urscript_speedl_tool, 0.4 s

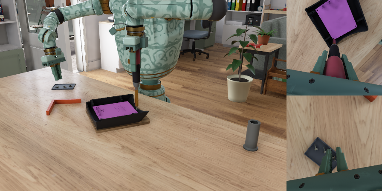R -437 452 1402, 18 98 -12, -57 1 -82, 12. L -30 297 1051, 0 100 0, 37 0 93, 34. Base. Camera 1284, 0 37 93, 100 0 0

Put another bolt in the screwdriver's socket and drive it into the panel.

speedl(in_tool([-0.109, -0.026, 0.040, -0.02, -0.44, 0.02]), a=5) # right
rq_move(221) # right
speedl(in_tool([-0.001, 0.000, 0.015, 0.00, 0.00, 0.00]), a=5) # left
rq_move(199) # left
set_base([0.000, 0.000, 0.000])
